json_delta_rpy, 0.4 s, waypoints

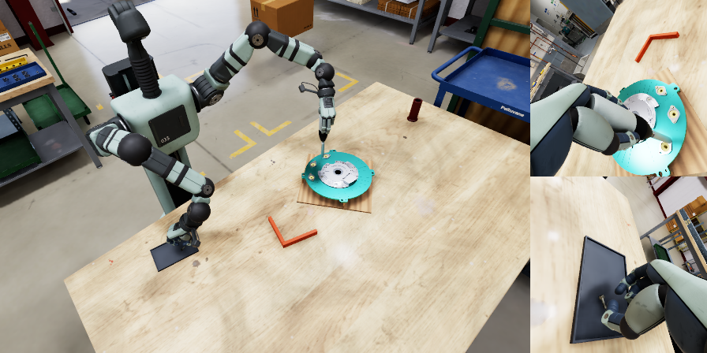R 430 -200 26, 0 -1 -100, -71 -71 0, 4, tips 14 27 91, 15 51 92, 5 37 62, -9 34 55. L 482 448 199, 1 -4 -100, -82 57 -3, 27, tips 12 -19 105, 20 -59 105, 5 -58 106, -9 -36 46. Base. Camera 1124 -329 983, -56 41 -72, 65 75 -7

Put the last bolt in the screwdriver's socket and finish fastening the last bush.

{"right": {"position": {"x": -0.3, "y": -0.3, "z": 0.1}, "grip": 0.06, "thumb": {"thumb_x": 0.1, "thumb_y": 0.1, "thumb_z": 0.0}, "index": {"index_x": -0.1, "index_y": 0.1, "index_z": 0.1}, "middle": {"middle_x": 0.0, "middle_y": 0.1, "middle_z": -0.1}, "ring": {"ring_x": 0.0, "ring_y": 0.0, "ring_z": 0.1}}, "left": {"position": {"x": -0.7, "y": -0.4, "z": -3.9}, "grip": 0.15, "thumb": {"thumb_x": 3.0, "thumb_y": -31.5, "thumb_z": -12.0}, "index": {"index_x": -2.0, "index_y": 14.6, "index_z": -4.7}, "middle": {"middle_x": 0.0, "middle_y": 16.0, "middle_z": -7.0}, "ring": {"ring_x": 0.0, "ring_y": 0.1, "ring_z": 0.4}}, "base": {"forward": 0.0, "left": 0.1, "turn_left": 0.0}}
